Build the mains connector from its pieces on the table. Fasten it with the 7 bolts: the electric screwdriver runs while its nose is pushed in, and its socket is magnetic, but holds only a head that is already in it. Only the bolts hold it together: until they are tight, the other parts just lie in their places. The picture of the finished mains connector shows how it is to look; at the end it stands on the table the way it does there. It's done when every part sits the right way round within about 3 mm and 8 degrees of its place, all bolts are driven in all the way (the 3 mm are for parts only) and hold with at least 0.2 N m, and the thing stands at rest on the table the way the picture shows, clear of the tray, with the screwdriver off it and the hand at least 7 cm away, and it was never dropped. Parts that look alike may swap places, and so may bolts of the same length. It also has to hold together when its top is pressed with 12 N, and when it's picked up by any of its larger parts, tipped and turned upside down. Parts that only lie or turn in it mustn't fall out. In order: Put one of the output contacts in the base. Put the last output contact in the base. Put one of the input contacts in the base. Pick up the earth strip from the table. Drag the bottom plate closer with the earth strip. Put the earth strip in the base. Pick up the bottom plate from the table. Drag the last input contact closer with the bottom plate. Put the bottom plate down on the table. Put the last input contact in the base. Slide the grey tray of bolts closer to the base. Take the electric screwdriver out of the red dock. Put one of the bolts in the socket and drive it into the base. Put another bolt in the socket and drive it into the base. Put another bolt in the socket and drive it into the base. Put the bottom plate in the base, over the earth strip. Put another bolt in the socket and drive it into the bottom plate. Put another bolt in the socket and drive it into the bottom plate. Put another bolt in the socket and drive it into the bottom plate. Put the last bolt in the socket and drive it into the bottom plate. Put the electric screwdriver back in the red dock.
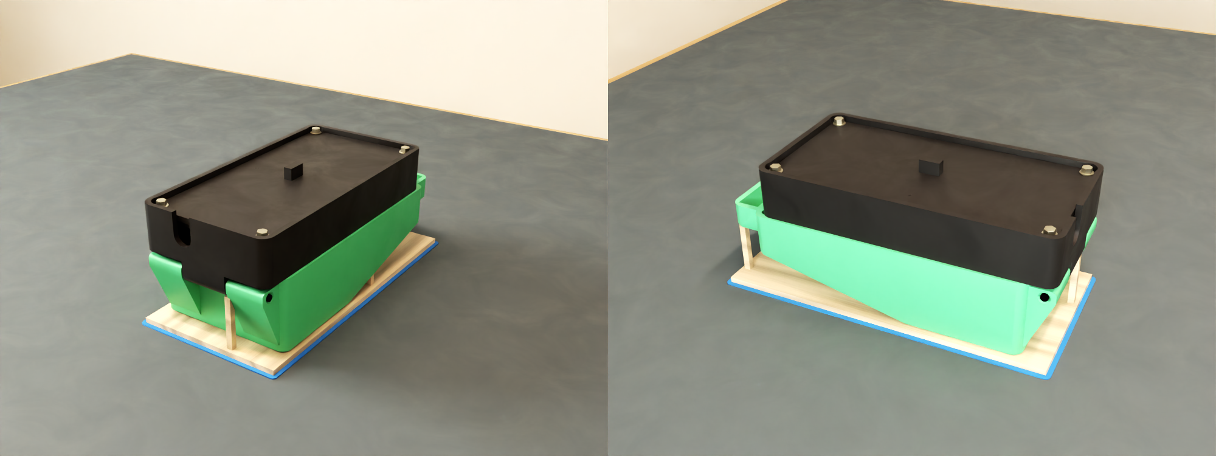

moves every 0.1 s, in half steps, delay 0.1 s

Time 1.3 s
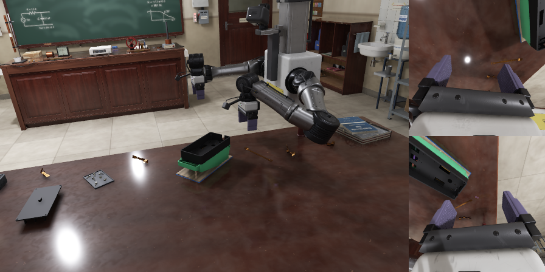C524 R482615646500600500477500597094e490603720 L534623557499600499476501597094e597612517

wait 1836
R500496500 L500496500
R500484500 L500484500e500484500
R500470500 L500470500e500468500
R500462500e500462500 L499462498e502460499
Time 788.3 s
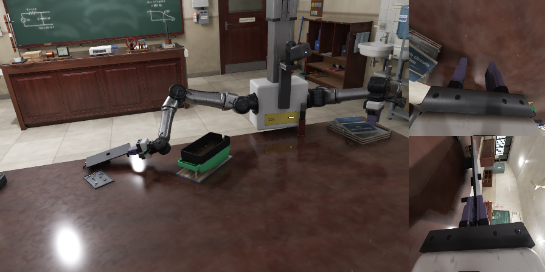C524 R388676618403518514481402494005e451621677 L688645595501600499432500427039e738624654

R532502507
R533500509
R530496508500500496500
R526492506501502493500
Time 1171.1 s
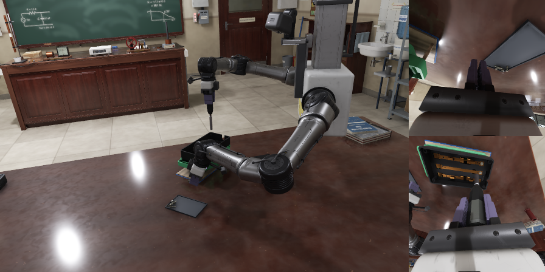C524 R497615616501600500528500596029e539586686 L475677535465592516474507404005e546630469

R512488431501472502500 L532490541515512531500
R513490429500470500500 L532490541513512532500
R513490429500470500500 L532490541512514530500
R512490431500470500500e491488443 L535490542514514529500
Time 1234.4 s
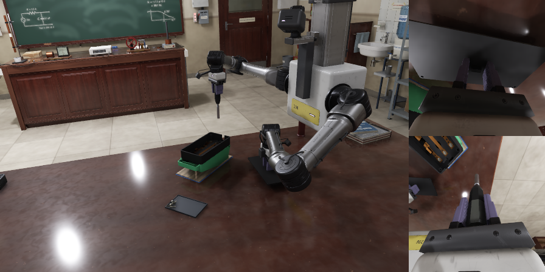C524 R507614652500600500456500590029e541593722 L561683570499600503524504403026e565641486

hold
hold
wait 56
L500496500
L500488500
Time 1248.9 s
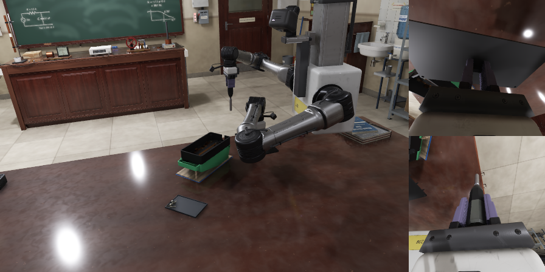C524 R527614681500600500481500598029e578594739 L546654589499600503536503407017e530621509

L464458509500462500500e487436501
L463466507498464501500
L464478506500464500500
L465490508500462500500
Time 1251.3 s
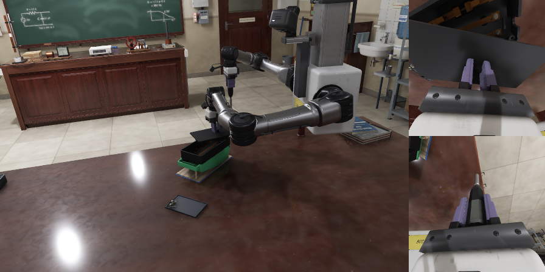C524 R527614681500600501481499598029e578594739 L501646599499600500589501546017e525611522

L465498508500462500500
L464500506500462500500
L467506507500464500500
L470520508500468500500
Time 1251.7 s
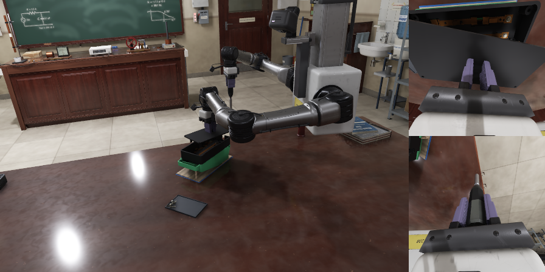C524 R527614681500600500481500598029e578594739 L494646600499600499575501567017e525610525

L474532507500474500500
L484542504500484500500
L492548502500492500500
L497542499
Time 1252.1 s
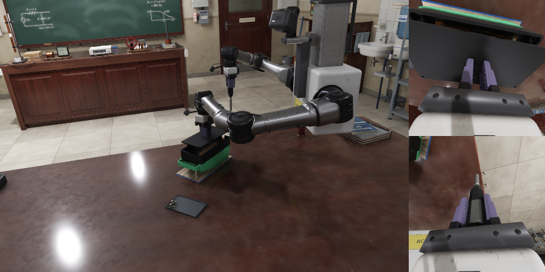C524 R527614681500600501481499598029e578594739 L489654602499600499560501580017e525615529

L498528501
L498512501
hold
L500498500
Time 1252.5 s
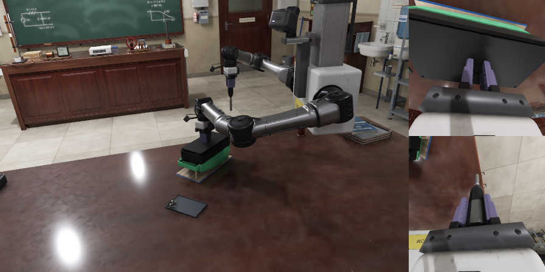C524 R527614681500600500481500598029e578594739 L489659602499600499559501580017e525617529

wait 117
L499500498
L498500497500498500500
L498502497502498499500
L499502498
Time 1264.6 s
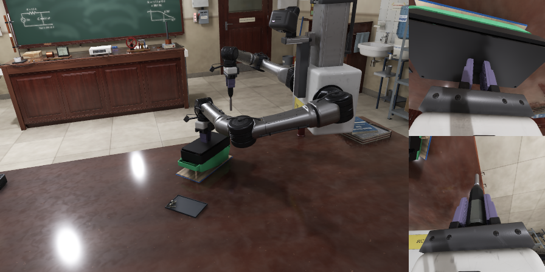C524 R527614681500600500481500598029e578594739 L489660601499600499559501581017e525618529

L498502501
L499502503
L499502503
hold
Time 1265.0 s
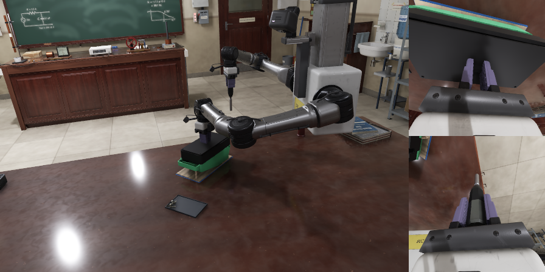C524 R527614681500600500481500598029e578594739 L489660601500600500559500581017e526618529

L499500498500498500500
L501500497
hold
L503502501
L503502501500500500500
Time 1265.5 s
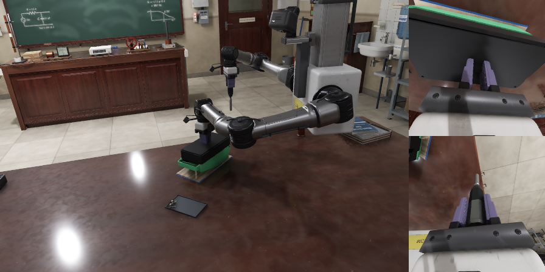C524 R527614681500600500481499598029e578594739 L489660601500600500559500581017e526618528

L501502502
hold
L498502501502502499500
hold
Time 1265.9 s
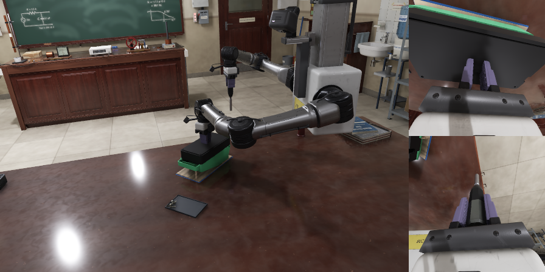C524 R527614681500600500481500598029e578594739 L489661601499600499559501581017e526618529

hold
L499502498
L500504500
L500506500500498500500
L501506502
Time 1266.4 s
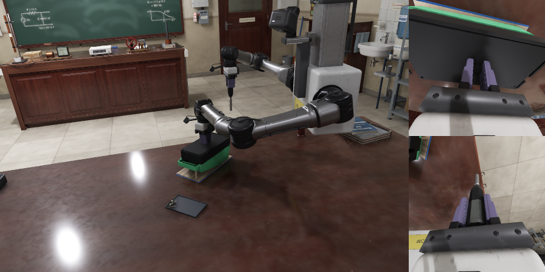C524 R527614681500600500481500598029e578594739 L489661601499600499559501580017e526619529

L503506501
L503506501
hold
hold
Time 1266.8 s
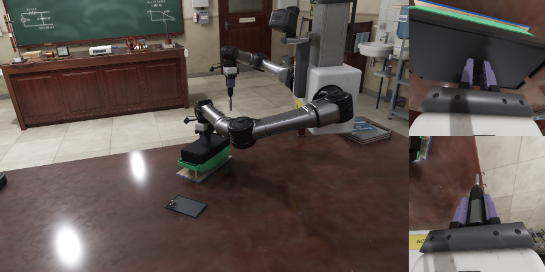C524 R527614681500600500481500598029e578594739 L489662601499600499559502581017e526619529

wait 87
L502504499503500501500
L499490498508500509500
L498482497511500515500
L497484495506500510500
L496494497
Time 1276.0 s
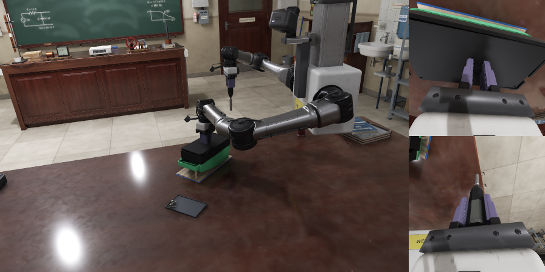C524 R527614681500600500481500598029e578594739 L489660601493600503559502581017e526619526

L497500502
L497502504
L498502501
L500502496501498502500
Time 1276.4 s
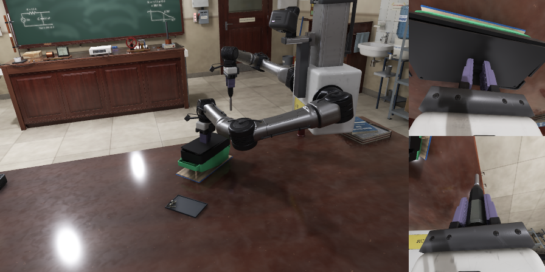C524 R527614681500600501481499598029e578594739 L488660601492600503559502581017e526619525

hold
L503500498e501494497
L504500503
L504502503
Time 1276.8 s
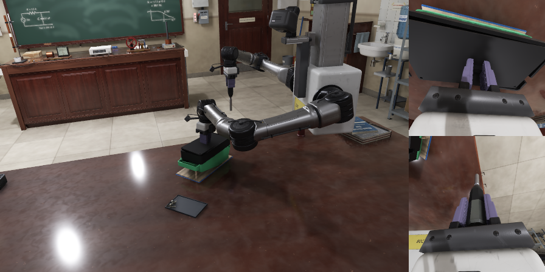C524 R527614681500600500481500598029e578594739 L488660600491599504558502581017e526618524

L501504502499502498500
hold
L498500501500502500500
L497500499
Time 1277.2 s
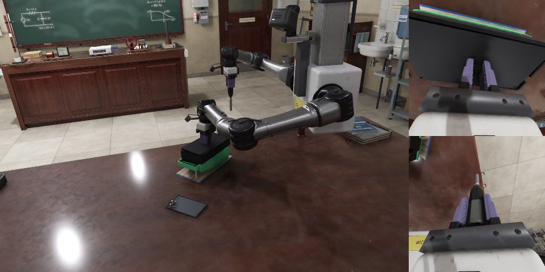C524 R527614681500600501481499598029e578593739 L488661601491600504559502581017e526618525

hold
L499500498
L500502500
L500504500
